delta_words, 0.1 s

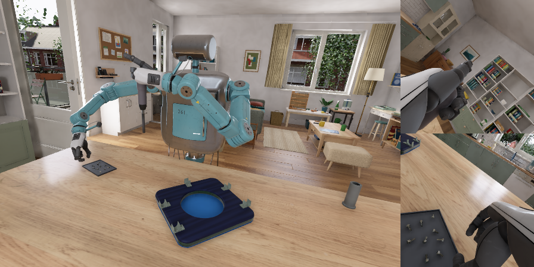R -533 452 870, 24 97 -2, 4 -3 -100, 23, tips 16 15 112, 18 63 108, 6 43 74. L -240 18 749, -67 -9 74, 74 3 67, 0, tips 66 -95 79, 22 -34 71, 5 -30 66. Base. Camera 497, 2 30 95, 100 -7 0

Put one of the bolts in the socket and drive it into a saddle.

R right 11 down 18 away 16 ccw 2 tipright 1 close 9t500508495i500495500m500500499 L right 0 tipaway 0t498499500i501497493m501496493 B500500500
